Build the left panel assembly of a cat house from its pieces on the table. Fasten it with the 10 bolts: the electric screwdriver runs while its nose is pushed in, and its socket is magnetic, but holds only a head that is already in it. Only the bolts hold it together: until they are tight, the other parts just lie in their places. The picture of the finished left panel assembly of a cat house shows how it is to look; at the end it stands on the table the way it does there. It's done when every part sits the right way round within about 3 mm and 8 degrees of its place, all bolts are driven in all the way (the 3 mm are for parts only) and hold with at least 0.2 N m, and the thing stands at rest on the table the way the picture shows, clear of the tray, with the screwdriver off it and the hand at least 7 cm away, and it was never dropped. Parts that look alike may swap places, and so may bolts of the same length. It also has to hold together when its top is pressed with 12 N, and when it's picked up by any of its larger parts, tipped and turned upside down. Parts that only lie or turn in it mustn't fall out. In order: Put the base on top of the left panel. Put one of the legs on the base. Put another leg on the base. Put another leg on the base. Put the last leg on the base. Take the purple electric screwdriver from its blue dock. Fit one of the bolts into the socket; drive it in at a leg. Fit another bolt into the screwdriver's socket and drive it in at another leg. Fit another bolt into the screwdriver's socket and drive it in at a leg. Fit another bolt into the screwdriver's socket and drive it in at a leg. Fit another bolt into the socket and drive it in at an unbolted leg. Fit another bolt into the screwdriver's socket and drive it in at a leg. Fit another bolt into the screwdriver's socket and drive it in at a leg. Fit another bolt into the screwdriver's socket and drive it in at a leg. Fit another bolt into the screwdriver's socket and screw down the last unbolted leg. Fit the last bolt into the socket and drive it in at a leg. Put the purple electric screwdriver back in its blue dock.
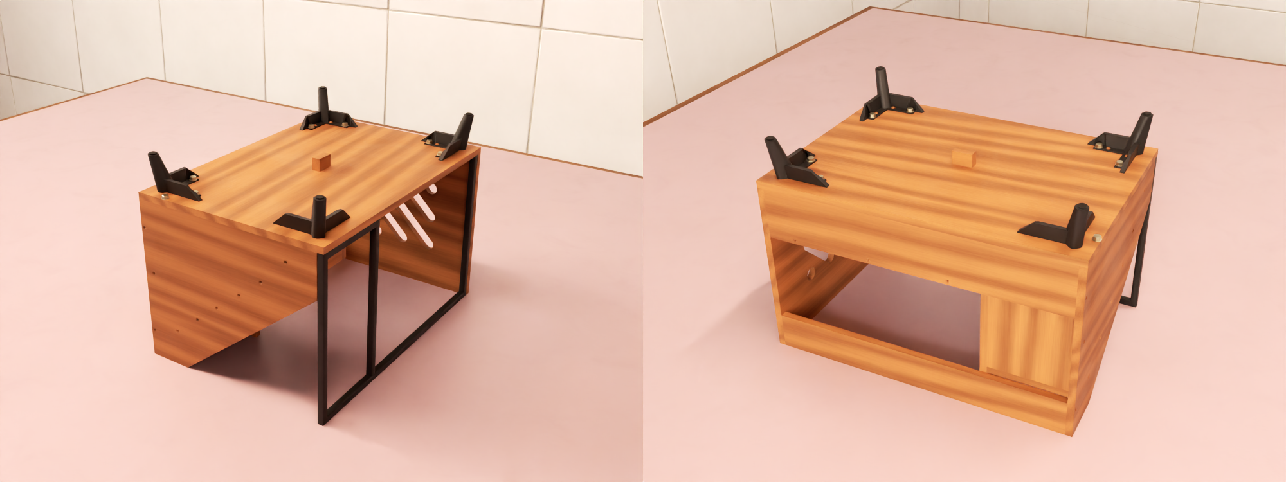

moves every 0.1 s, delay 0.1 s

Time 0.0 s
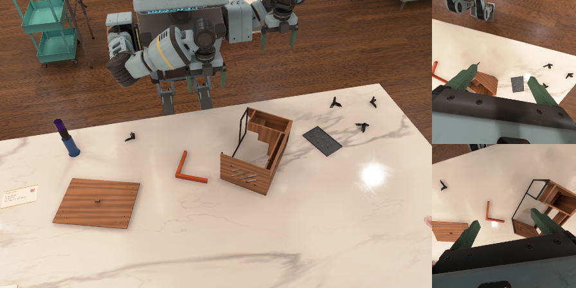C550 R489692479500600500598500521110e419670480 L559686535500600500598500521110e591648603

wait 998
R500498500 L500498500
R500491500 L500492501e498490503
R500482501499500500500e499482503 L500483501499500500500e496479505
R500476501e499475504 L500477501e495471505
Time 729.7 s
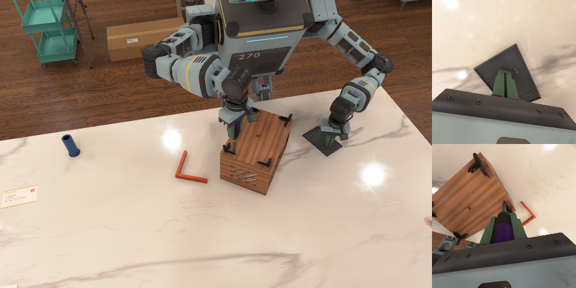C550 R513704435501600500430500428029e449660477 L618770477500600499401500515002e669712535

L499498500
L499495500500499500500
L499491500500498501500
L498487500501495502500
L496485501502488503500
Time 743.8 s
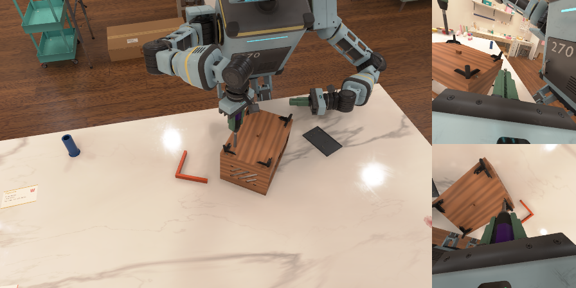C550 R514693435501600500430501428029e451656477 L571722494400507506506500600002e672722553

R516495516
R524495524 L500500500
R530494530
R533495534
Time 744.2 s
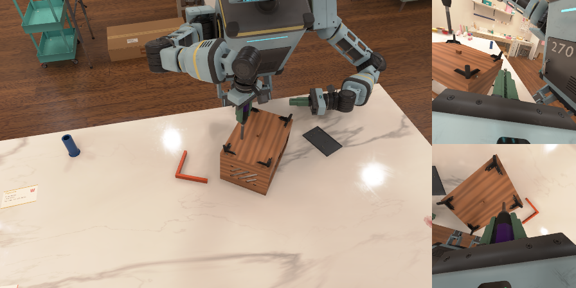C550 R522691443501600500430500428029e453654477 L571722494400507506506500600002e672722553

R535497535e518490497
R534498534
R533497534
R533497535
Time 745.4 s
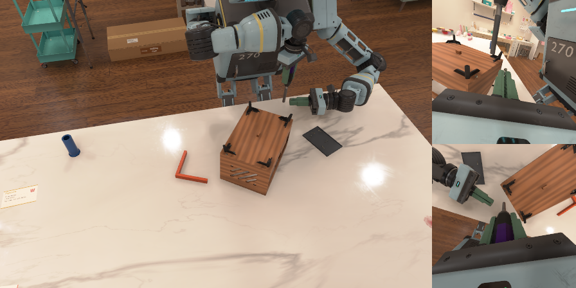C550 R566689490501600500430500428029e490642476 L571722494400507506506500600002e672722553

R519504517
R511505509
R505505503
hold
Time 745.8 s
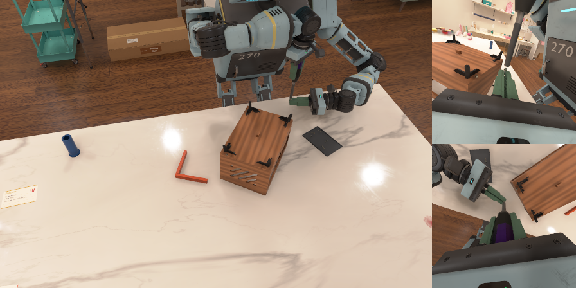C550 R572690494501600500430501428029e496642477 L571722494400507506506500600002e672722553

hold
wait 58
R500500500
R500501500
R499503500
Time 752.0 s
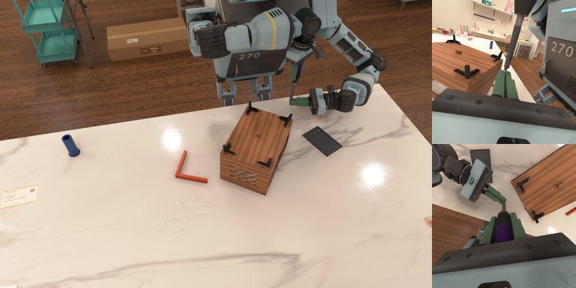C550 R572691494501600500430501428029e496643477 L571722494400507506506500600002e672722553

R499504500
R499505501
R500506501 L500499500
R500507501
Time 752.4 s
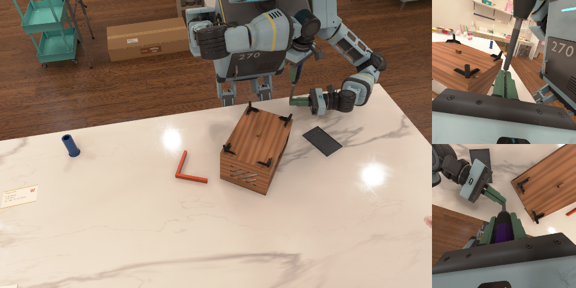C550 R571693494501600500430500428029e496643477 L571722494400507507507500600003e672722553

R500506500
R500505500
R500504500
L499497500500500501496
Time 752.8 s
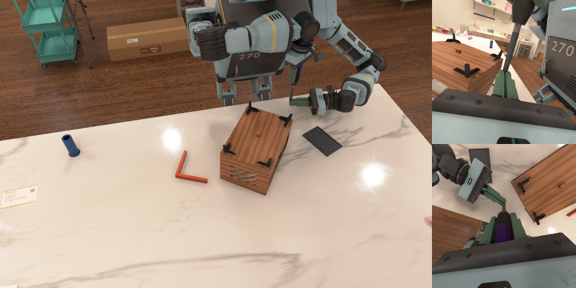C550 R572694494501600500430501428029e496644476 L571723494400508506507500600003e672722553

hold
hold
L500497500500500501508
R500502501
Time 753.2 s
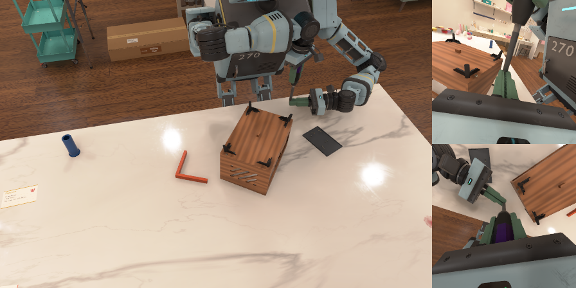C550 R572694494501600500430501428029e496644476 L571722494401508507507500600002e672722553

R500499500
R499498500
R500498500
hold
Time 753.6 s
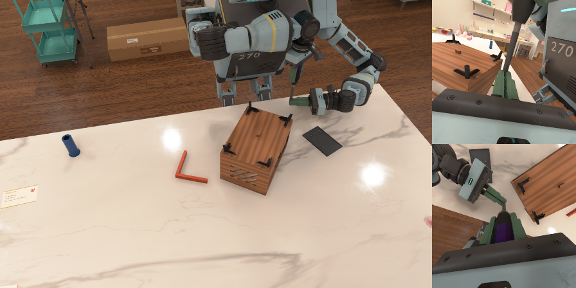C550 R572693494501600500430501428029e496643477 L571722494400507507507500600002e672722552

hold
hold
hold
hold
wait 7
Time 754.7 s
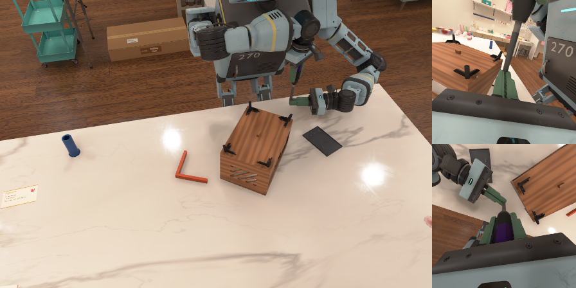C550 R572693494501600500430501428029e496644477 L571722494400507507507500600002e672722553

hold
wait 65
L500500500500500500515
L500500500500500500507
hold
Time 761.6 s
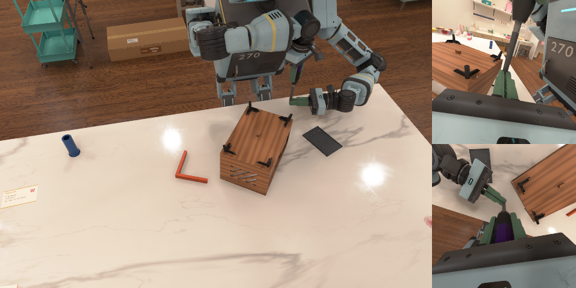C550 R572693494501600500430501428029e496644477 L571722494400507507507500600010e672722552

hold
R500498501 L502500500
R500495501 L505500500
R499493498 L509501499499500499500
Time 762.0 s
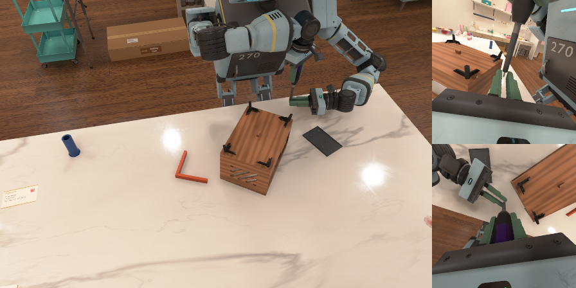C550 R572693494501600500430501428029e496643477 L572722494400507507507500600011e672722553

R497491494 L514504498498500496500
R494492487e491496500 L518508495494501491500
R489494478 L523514492490502485500
R484497468 L524521488486504479500
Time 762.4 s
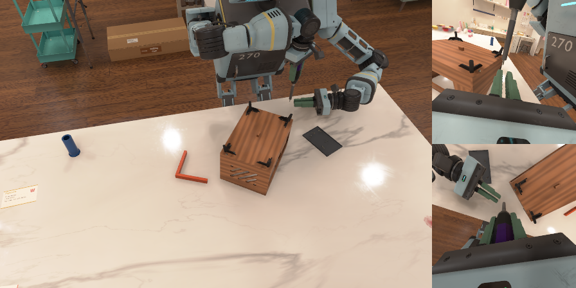C550 R570690492501600500430501428029e494642477 L577724493401514507507504600008e674719554

R479500459 L524528484483506473500
R476502454 L524531481481509469500
R475503454 L527533482481511467500
R475503454 L530533483482513466500
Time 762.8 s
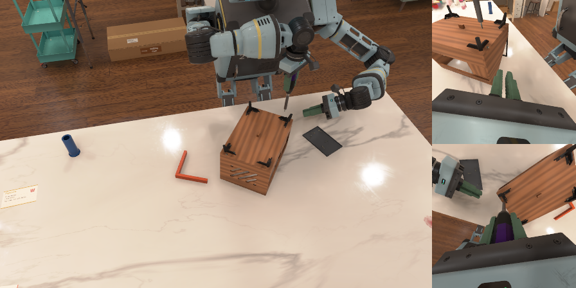C550 R561690473501600500430501428029e483647474 L589736486418556507525524594008e676710546

R475501454 L531532483484514466500e496484477
R475500453 L530530482486516467500
R477501453 L530529482488518466500
R479502454 L528526484490518468500
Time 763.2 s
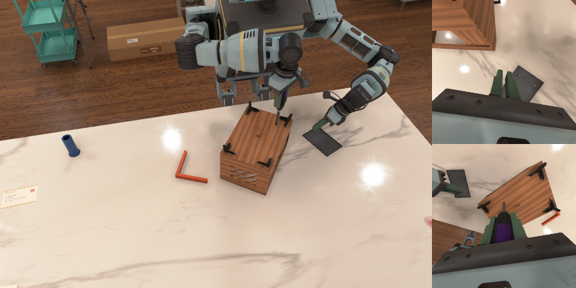C550 R550691452501600500430501428029e476651473 L603750479456590505557524578008e673704536

R479502455 L525521486493516472500
R479503457 L521516489495513477500
R480505462 L514512492497509484500
R483507470 L508507495499505490500
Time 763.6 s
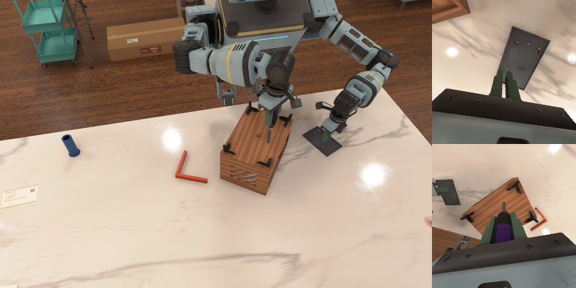C550 R542692435501600501430501428029e476653472 L612758473491600502578506563008e669703529

R488507478 L503503498
R493507487
R497505495
R499503499
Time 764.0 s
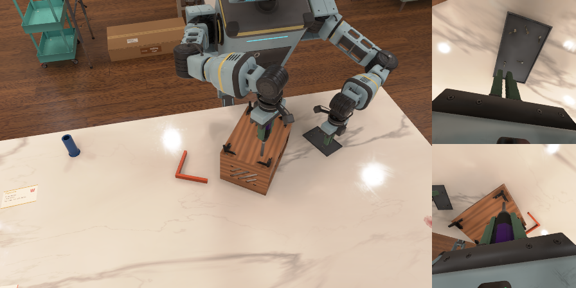C550 R536696425501600500430501428029e476656471 L614760472500600501580499559008e667703527

R500501500
hold
hold
hold
hold
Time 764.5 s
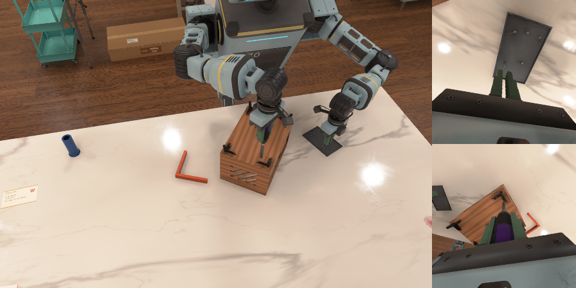C550 R536697425501600500430501428029e476656471 L614760472500600501580499559008e667703527

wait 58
R500500499
R500502498
R499504498e500499500
R499505499
R499504499
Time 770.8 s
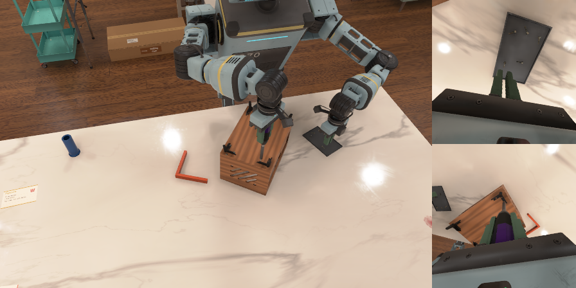C550 R536698424501600500430501428029e476657471 L614760472500600501580499559008e667703527

R499504500
R499501500
R500500500
R500500500
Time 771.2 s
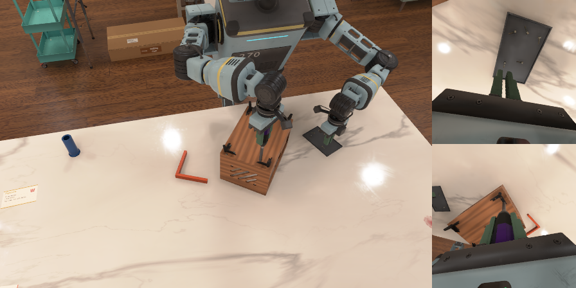C550 R536700424501600500430501428029e475657471 L614760472500600501580499559008e667703527

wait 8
R500499500
R500498500
R501497500
hold
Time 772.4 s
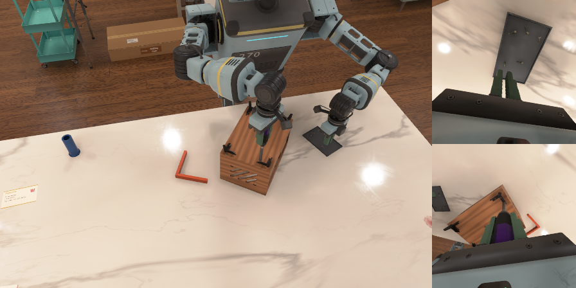C550 R536700424501600500430501428029e475657471 L614760472500600501580499559008e667703527

R500498501
R500499501
R500500500
R500501500
